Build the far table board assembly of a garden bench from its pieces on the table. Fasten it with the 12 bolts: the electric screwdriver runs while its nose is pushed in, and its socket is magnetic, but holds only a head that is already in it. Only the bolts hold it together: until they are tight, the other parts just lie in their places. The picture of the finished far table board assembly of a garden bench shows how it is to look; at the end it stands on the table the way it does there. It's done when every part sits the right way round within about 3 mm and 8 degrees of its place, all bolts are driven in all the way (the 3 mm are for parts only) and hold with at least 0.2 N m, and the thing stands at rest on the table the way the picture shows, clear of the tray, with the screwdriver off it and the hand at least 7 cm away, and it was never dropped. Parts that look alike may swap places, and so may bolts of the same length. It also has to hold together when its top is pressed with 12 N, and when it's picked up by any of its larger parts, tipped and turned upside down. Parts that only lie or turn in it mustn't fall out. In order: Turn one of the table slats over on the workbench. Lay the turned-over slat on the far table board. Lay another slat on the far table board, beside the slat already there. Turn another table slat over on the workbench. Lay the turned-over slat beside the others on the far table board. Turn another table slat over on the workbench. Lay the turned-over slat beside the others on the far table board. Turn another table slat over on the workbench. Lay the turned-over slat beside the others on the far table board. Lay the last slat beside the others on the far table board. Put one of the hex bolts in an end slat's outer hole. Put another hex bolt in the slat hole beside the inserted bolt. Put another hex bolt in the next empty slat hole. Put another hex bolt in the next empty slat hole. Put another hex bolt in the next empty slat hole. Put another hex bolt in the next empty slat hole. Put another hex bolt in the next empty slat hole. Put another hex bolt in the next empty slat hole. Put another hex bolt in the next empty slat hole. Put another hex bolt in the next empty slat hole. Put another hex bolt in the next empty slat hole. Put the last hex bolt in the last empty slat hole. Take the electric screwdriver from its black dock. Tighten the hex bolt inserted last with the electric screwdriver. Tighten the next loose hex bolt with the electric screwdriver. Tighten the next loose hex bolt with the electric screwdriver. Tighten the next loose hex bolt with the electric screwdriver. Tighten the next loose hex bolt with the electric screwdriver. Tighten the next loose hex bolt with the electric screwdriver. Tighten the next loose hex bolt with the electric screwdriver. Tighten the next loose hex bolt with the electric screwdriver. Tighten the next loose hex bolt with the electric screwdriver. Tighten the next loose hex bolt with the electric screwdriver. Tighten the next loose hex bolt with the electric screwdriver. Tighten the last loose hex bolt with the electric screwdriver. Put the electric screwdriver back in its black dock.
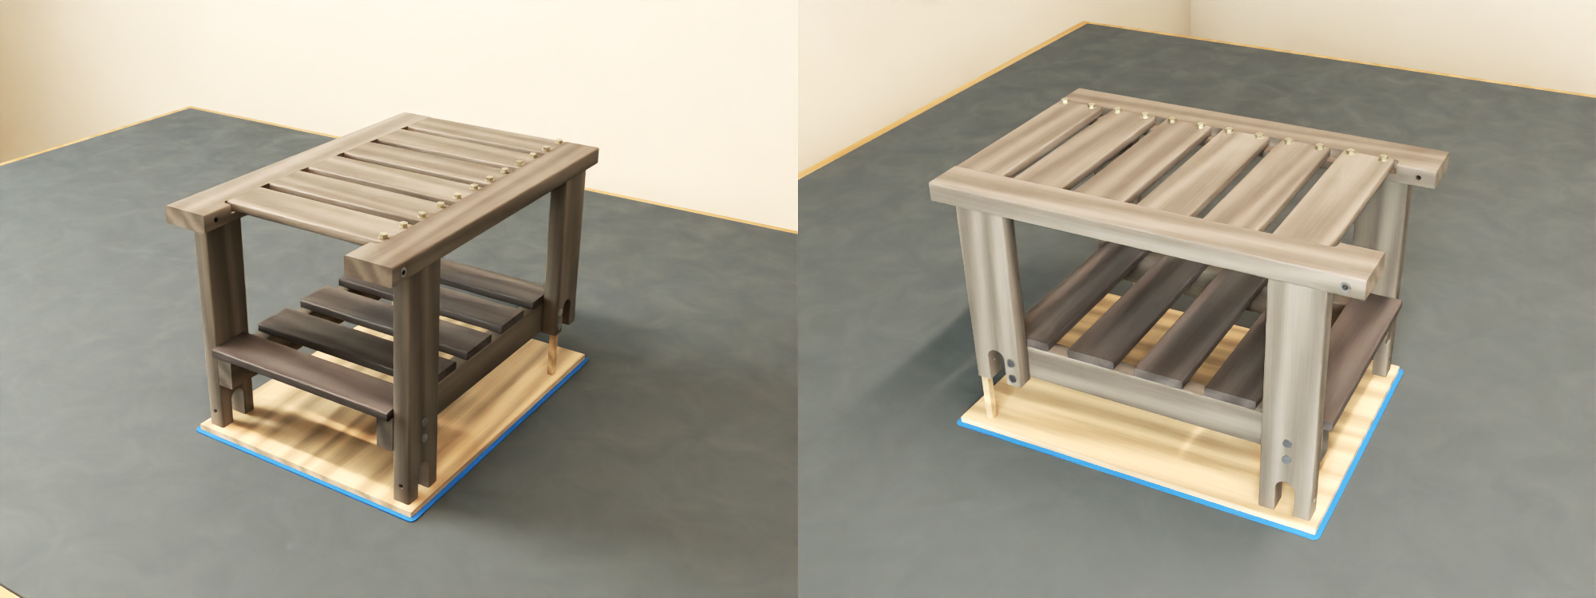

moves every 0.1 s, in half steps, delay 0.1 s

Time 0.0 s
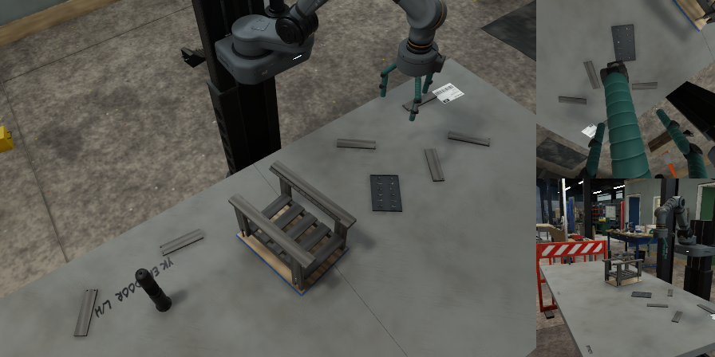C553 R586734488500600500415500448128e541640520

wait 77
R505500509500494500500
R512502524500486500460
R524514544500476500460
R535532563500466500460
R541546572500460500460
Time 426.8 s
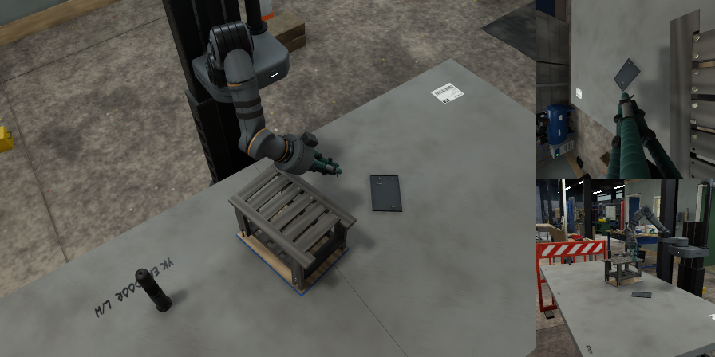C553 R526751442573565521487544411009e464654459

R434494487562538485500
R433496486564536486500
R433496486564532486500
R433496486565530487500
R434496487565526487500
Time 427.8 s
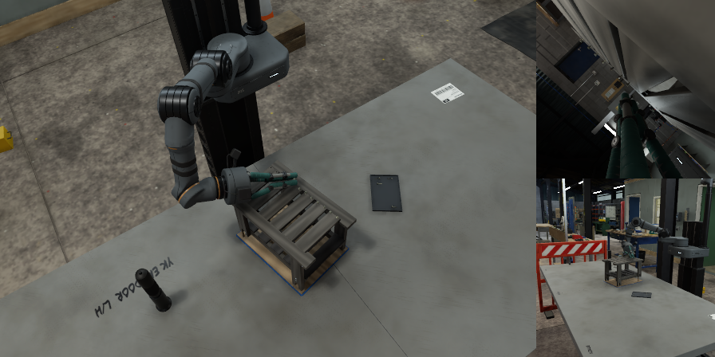C553 R498752436593525528476597493009e434681441

R499506502
R500504500
hold
hold
hold
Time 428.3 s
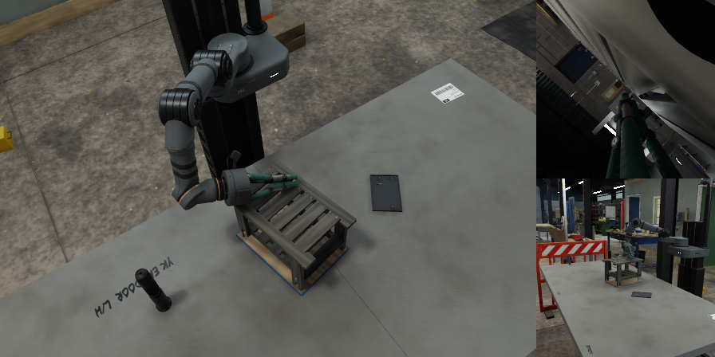C553 R498753436593525528476597492009e434681441

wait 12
R498502499
R498506499
R500506500
R500506500
R500506500
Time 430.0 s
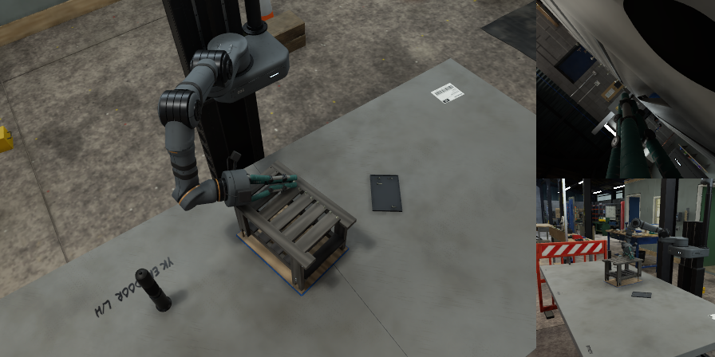C553 R498755436593525528476597492009e433682441

R500506500
R500508500
R500500500
hold
hold
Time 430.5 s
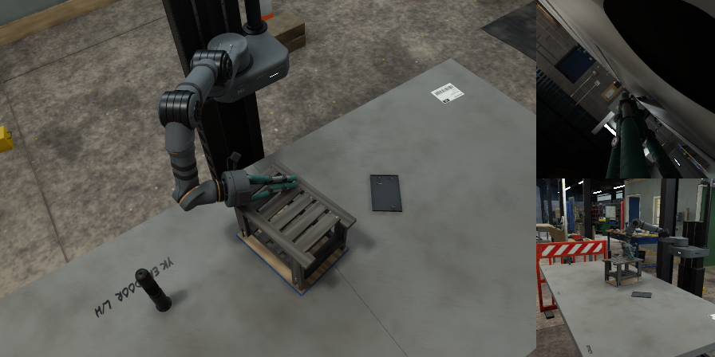C553 R498755436593525528476597492009e433683441

hold
hold
hold
hold
hold
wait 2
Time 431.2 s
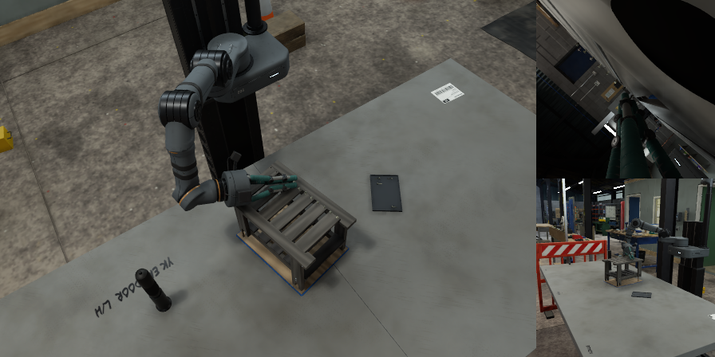C553 R498755436593525528476597492009e433683441

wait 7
R500498500
hold
R499502502
R499504502
R500506500
R500506500
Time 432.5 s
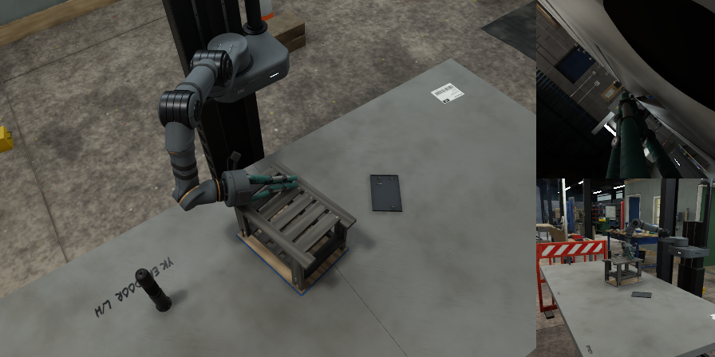C553 R498755436593525528476597492009e433683441

R500506500
R500504500
hold
hold
hold
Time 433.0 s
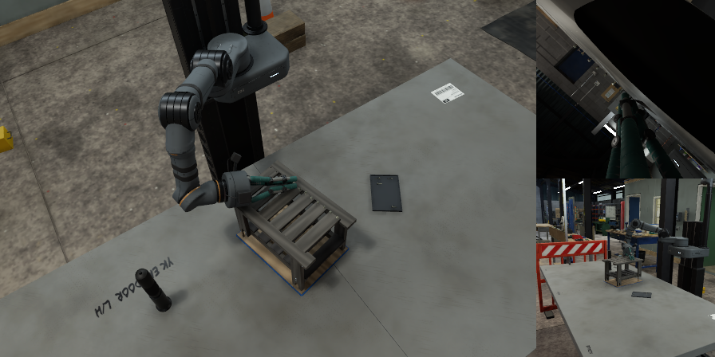C553 R498756436593525528476597492009e433684440

hold
hold
hold
hold
hold
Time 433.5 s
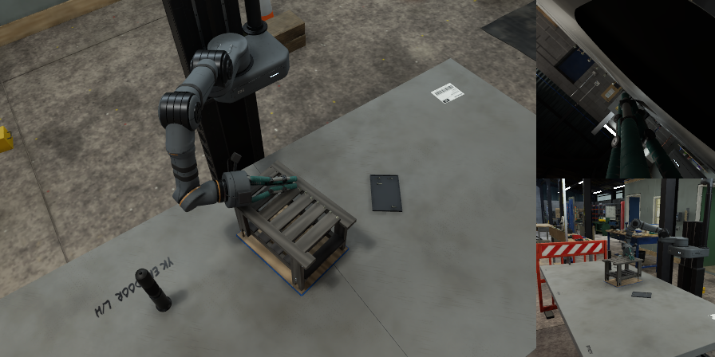C553 R498756436593525528476597492009e433684440

hold
hold
hold
hold
hold
R500500500500500500504
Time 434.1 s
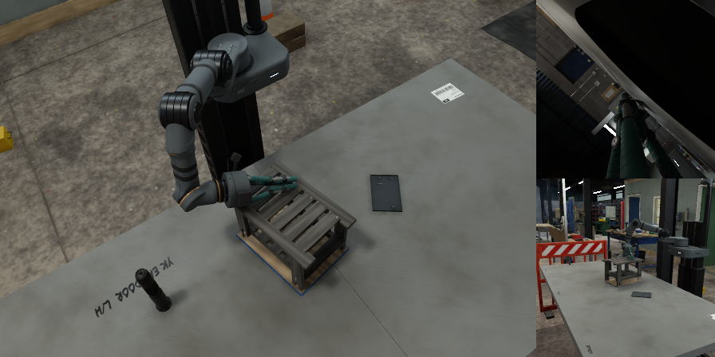C553 R498756436593525528476597492009e433684440

hold
hold
hold
hold
hold
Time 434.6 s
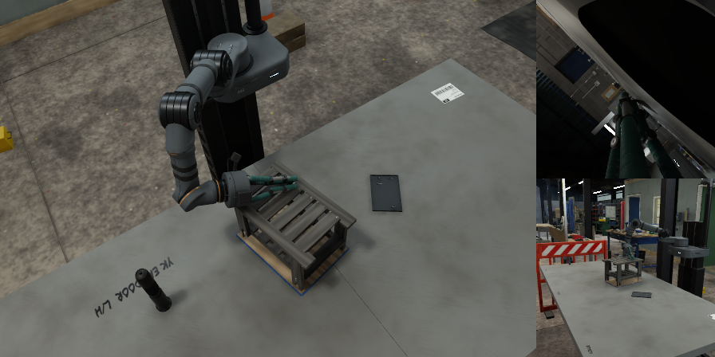C553 R498756436593525528476597492013e433684440

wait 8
R499498502
R497490500
R498474499
R506464502500502503500
R536480515501502518500
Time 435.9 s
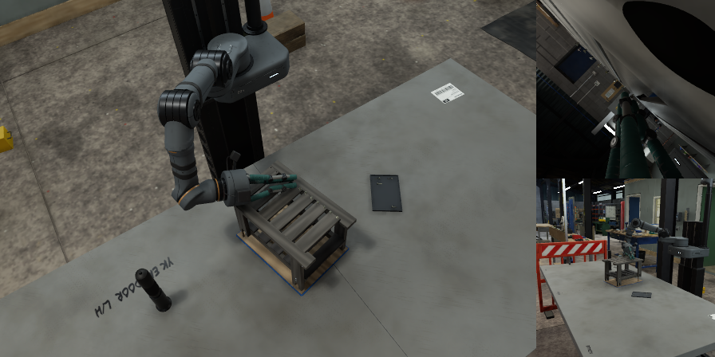C553 R498752436593526527475597492013e434679442

R571504529500502533500
R593518537500504543500
R596522536500506546500
R590522537497508546500
R587526537497508546500
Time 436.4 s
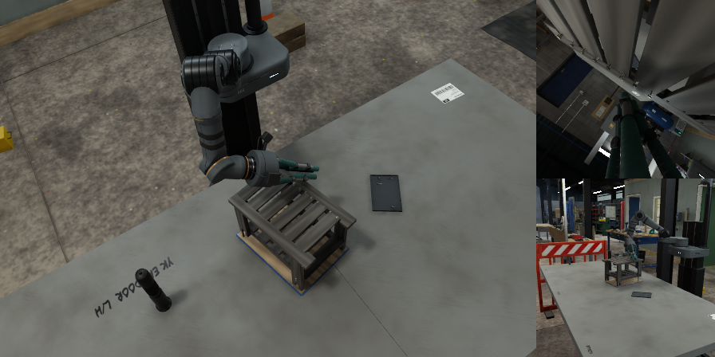C553 R518754444580555524445583494013e460659454

R587532537497508543500
R589540536497508543500
R584548535495510542500
R582552531494510541500
R578558530493510538500
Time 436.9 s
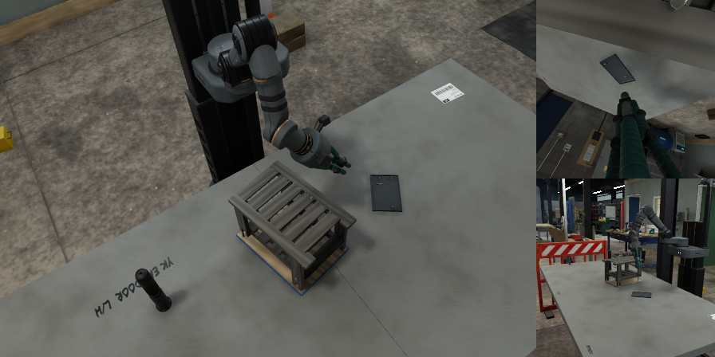C553 R541765454554582517417555498013e491653469

R574562529493512538500
R572566528493512535500
R573568526492510534500
R572570528492510534500
R570570527490510533500
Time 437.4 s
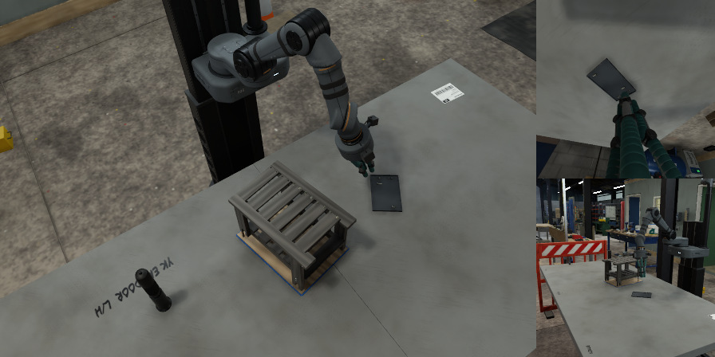C553 R561782462525596509403525505014e522664480

R564570525490510530500
R555566520489510527500
R539556512491508521500
R524542506493506515500
R507522501
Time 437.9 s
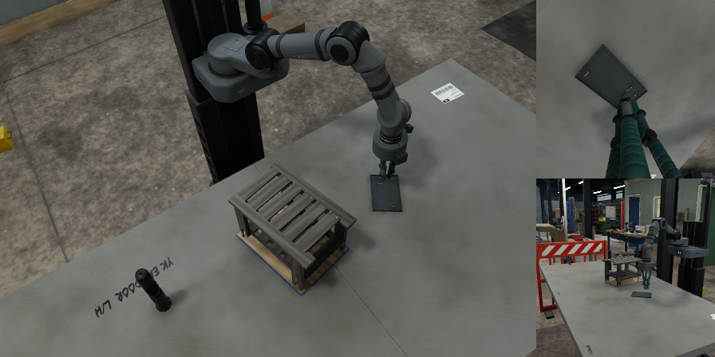C553 R576799468502600501401502512013e542682489

hold
hold
hold
R501502498
hold
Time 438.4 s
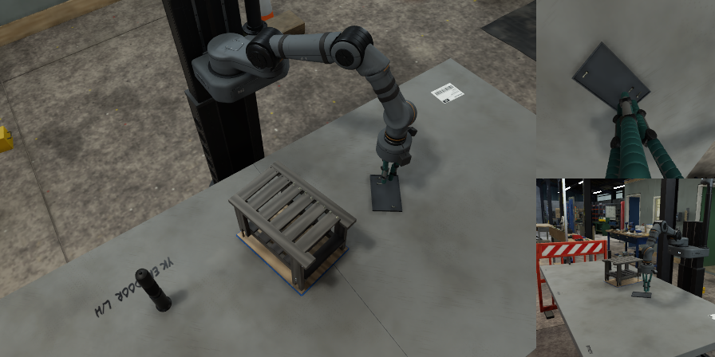C553 R577800468500600500401500512014e543683490

hold
hold
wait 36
R508504509504500498500
R521508519513500493500
R527514524516500489500
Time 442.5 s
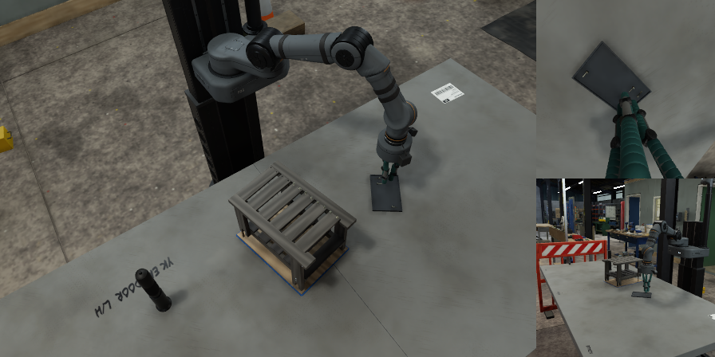C553 R578801470502600503401501512013e543685489

R524520521515500491500
R518520516511500493500
R508518506
R502514501
R498512499
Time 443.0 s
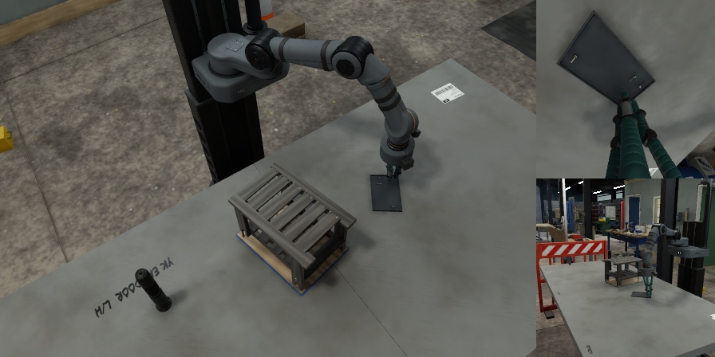C553 R583806474507599512401506513013e544690487

R498508499
hold
R500502500
R500502500500500500494
hold
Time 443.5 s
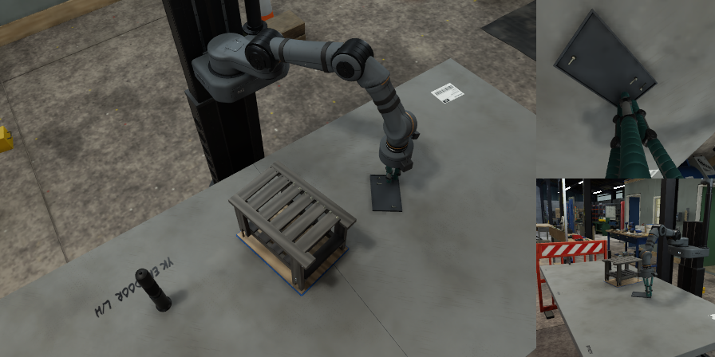C553 R583807474508599512401506513013e544690487

hold
hold
R500500500500500500497
hold
hold
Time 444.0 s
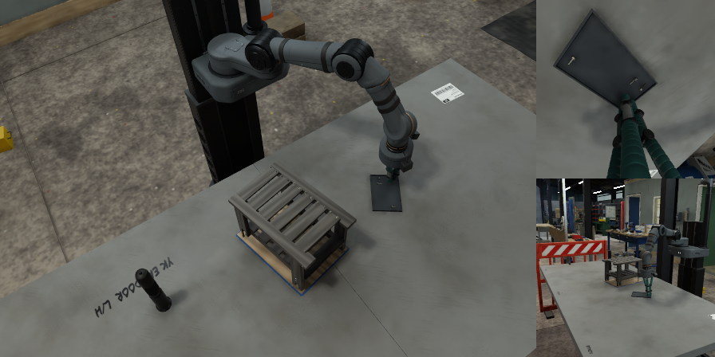C553 R583807474508599512401506513005e544691487

hold
hold
R500500497
R495500494
R489500491
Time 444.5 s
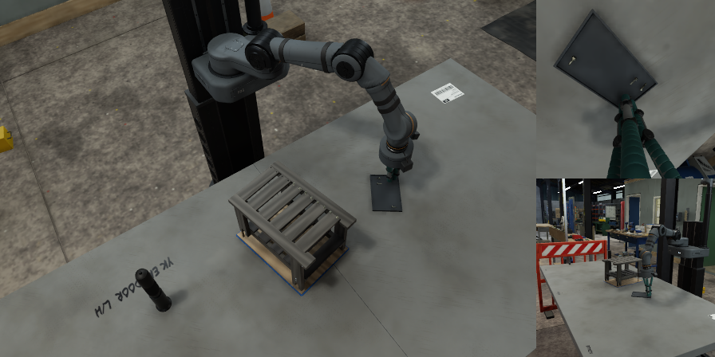C553 R582807473507599512401506513004e543691486

R484498488
R484498488
R489500489
R494502495
R497502498500500500507
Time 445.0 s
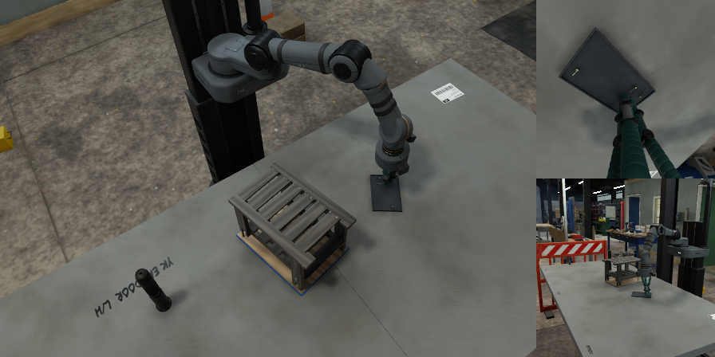C553 R579807470508599512401506513004e541690484

hold
hold
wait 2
R500500500
R500498500
R494488495498500503500
